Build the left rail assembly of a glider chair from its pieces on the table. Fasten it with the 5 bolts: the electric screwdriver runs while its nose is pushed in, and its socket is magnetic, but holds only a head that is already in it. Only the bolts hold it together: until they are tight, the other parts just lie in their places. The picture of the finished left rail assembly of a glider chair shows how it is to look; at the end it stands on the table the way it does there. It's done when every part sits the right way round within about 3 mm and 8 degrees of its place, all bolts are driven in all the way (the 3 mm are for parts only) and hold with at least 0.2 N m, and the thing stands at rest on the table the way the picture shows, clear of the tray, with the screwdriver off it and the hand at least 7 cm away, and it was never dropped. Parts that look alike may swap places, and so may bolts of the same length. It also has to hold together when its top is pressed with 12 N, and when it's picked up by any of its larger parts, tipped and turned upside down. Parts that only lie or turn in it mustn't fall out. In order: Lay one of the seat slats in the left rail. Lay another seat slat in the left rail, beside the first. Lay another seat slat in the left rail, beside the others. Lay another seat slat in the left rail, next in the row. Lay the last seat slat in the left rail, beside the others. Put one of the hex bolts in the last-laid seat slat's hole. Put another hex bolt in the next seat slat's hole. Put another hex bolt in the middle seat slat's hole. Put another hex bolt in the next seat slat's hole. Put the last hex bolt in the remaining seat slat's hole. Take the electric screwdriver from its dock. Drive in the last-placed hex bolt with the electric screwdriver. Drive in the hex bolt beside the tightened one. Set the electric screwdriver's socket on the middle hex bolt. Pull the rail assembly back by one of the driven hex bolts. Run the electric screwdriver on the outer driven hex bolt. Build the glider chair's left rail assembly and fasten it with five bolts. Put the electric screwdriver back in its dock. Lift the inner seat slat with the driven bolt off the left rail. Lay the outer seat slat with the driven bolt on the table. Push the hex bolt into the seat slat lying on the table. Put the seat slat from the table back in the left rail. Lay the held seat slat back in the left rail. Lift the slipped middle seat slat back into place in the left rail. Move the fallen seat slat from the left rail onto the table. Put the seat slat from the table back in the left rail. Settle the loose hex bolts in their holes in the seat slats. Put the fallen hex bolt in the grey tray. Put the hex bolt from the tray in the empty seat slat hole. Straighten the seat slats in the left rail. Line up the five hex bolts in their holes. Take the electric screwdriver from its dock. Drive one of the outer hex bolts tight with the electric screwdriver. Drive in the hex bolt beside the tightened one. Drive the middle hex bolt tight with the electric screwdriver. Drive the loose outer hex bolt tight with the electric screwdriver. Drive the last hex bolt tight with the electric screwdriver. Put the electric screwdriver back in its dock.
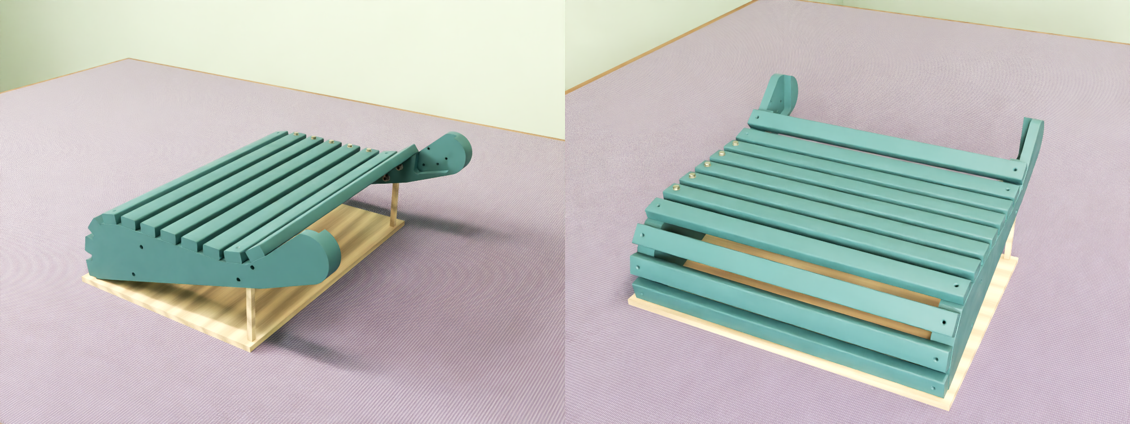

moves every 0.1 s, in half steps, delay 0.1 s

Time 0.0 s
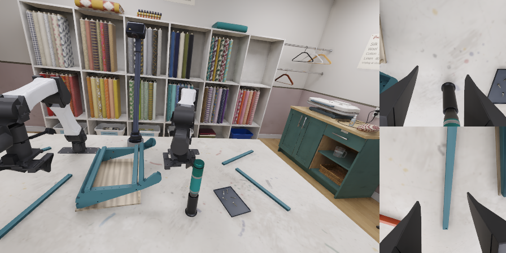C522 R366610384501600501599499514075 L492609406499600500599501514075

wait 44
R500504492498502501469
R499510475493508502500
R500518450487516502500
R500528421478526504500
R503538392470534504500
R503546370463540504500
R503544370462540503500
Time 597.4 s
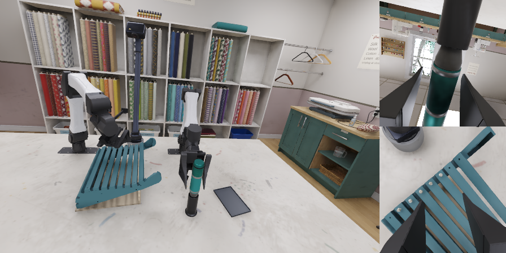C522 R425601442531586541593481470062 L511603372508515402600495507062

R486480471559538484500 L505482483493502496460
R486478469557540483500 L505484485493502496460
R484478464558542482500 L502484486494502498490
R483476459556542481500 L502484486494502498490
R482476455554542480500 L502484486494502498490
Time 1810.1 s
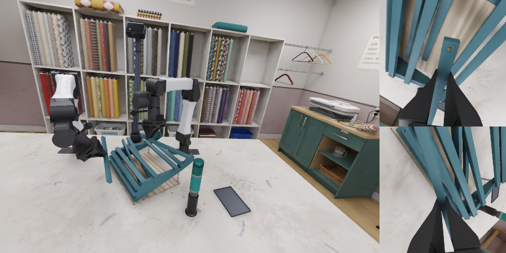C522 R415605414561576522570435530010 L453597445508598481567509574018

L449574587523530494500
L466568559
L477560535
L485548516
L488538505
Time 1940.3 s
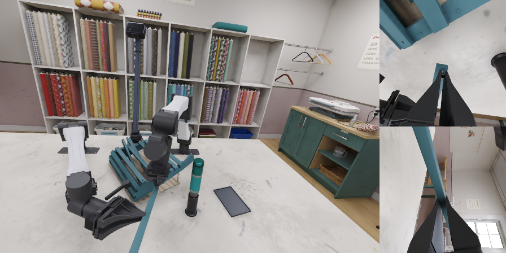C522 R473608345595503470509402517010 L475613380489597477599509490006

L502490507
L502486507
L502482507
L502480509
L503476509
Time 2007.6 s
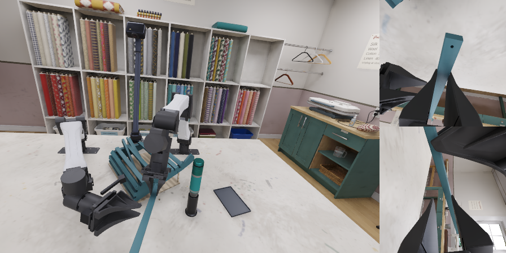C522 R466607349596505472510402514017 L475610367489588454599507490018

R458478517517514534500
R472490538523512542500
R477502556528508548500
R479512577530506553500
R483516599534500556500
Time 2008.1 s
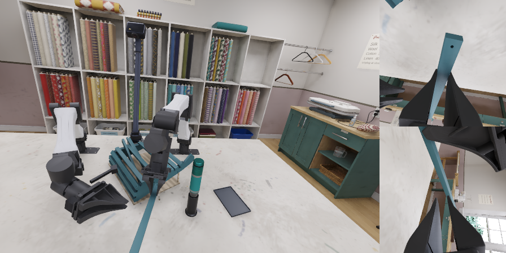C522 R458602350592520466523403507016 L475610367489588454599507490018

R489516624533496558500
R492510646532490560500
R494504663531486559500
R492498677529484558500
R489494685527482556500
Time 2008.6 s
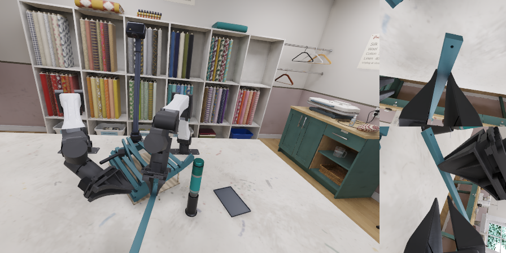C522 R459601366584546473547412495016 L475610367489588454599507490018

R486492688523480555500
R481490686522480552500
R475488684518480551500
R470490681517480549500
R466488680515482548500
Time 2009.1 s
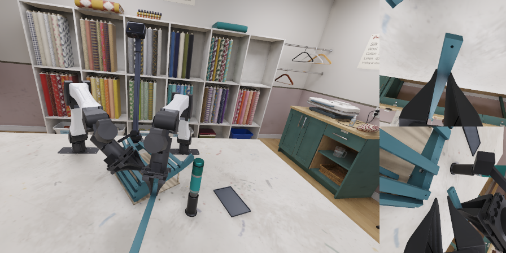C522 R461600395572569490568427492016 L475610367489588454599507490018

R461488676511482547500
R453490674509482547500
R443492673507482548500
R434496668505484547500
R422502665502486551500
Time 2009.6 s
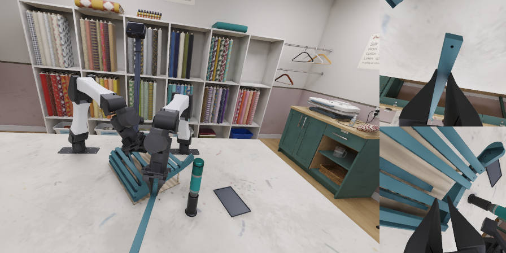C522 R459599424556583504583444498016 L475610367489588454599507490018

R415506662499486552500
R406510658496486555500
R397512651492488556500
R396524634490490555500
R400540606487494557500
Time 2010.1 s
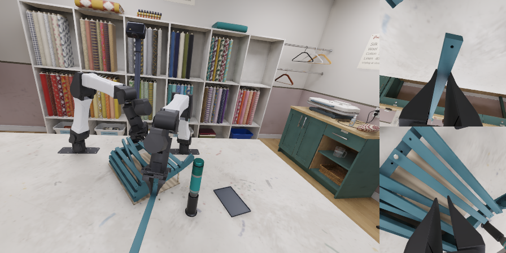C522 R450599451535593510593464510016 L475610367489588454599507490018

R416552573489496553500
R438556540491500545500
R458552517494504536500
R472550502496504528500
R482546499
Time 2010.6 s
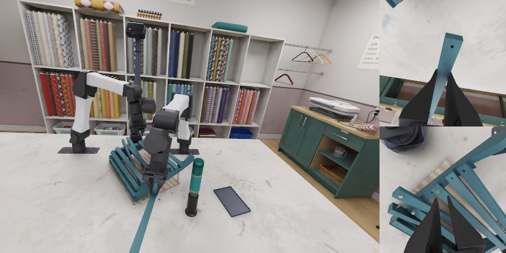C522 R440603466513599507598486517016 L475610367489588454599507490018

R484536499499504518500
hold
hold
R489518501
hold
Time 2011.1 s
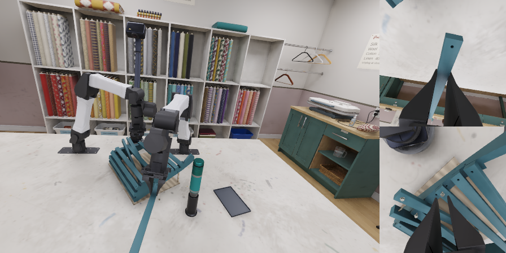C522 R438607466506600506599493515016 L475610367489588454599507490018

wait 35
R492514500
R497506497499504504500
R500498494498504501500
R502498494496506499500
R502498494
hold
hold
hold
hold
hold
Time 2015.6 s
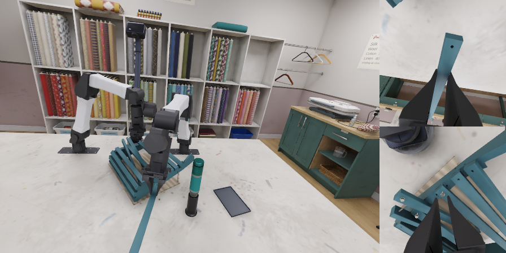C522 R438607465506600505599493513016 L475610367489588454599507490018

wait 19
L500488494
hold
hold
hold
hold
hold
hold
hold
hold
hold
hold
hold
hold
hold
hold
R501502496498502501500
R501510498499502504500
R500520500502500507500 L498488493496500501500
R500526500502500509500
R500530500503500511500
R500534500
R501532498503500511500
hold
hold
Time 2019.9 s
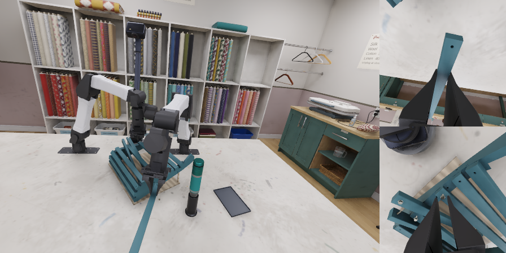C522 R438610465503600506599496513016 L475610367489588454599507490018

R500516500
hold
R500512500501500504484
hold
hold
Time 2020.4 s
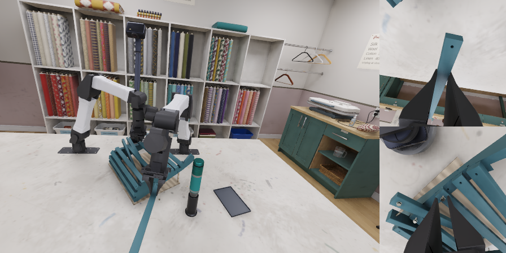C522 R438611465502600507599497513009 L475610367489588454599507490018

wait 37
R501500498500500500500
R501486498500500494500
R501478498498500491500
R500474500
hold
R500476500498500491500
hold
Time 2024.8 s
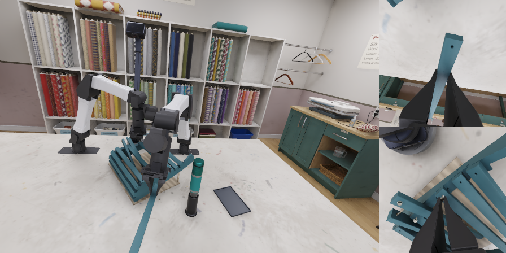C522 R438610465503600506599496513006 L475610367489588454599507490018

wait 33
R501492502501504496500
R507502506506512502500
R510508509507520504500
R513508512509526505500
R515508513511530505500
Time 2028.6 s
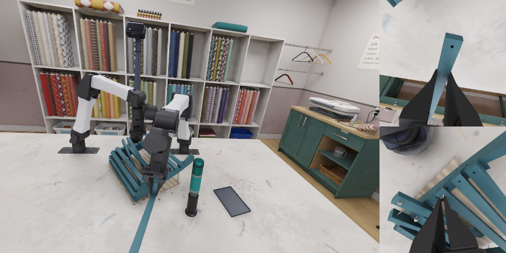C522 R439609465503600507599496511006 L475609366489588454599507490018

R517508513511532505500
R515510513511528505500
hold
hold
hold
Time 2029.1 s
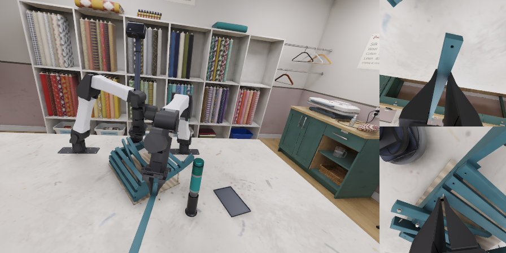C522 R440609467503600509600497498006 L475609366489588454599507490018

R507508506
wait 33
R504504501502504501500
R502500499500504500500
R502498499
hold
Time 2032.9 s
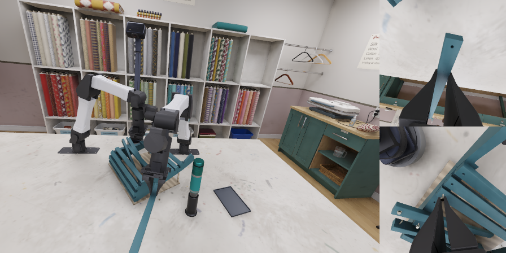C522 R441609467503599510600497495006 L475609366489588454599507490018

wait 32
R502508501501502502500
R502518501501502504500
R502522501502500507500
R502526499502500509500
R502526499
hold
hold
hold
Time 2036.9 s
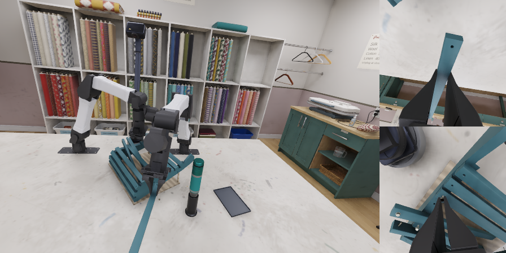C522 R441611467501599510600499495006 L475609366489588454599507490018

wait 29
R502512499501500504514
R502504499500500500506
R502498499
hold
R502488499499500496500
R502474499498500491500
R502456501496500484500
R500434500496500478500
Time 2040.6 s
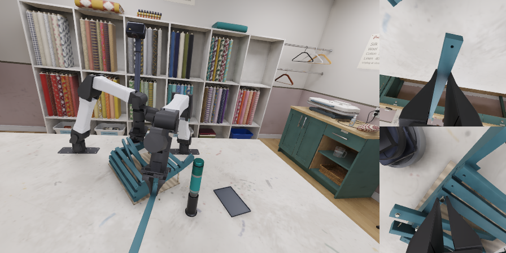C522 R441611467501599511600500495012 L475609366489588454599507490018

R498424499495500474500
R498430499
hold
hold
hold
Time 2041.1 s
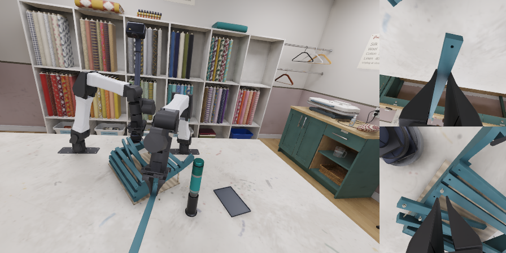C522 R440603467511599509599489495012 L475609366489588454599507490018

R500488500499500496500
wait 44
R500488500
hold
hold
hold
hold
hold
R499488496499502496500
R499486481499506496500
R498486458499514496500
R494486421499526496500 L500492494498500499500
R490486386499538496500 L499488496500500500500
R479486358499546496500 L497472497502500499500
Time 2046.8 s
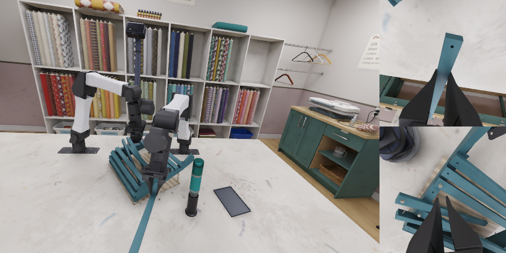C522 R440603462511599508599490490012 L475609366489588454599507490018

R470484345497550495500 L491448503502498501500
R459482342497552495500 L477416522499492502500
R450478345497552495500 L464396552501486504500
R440478349497552495500 L449412595513476504500
R431476352497554495500 L436428631522468504500
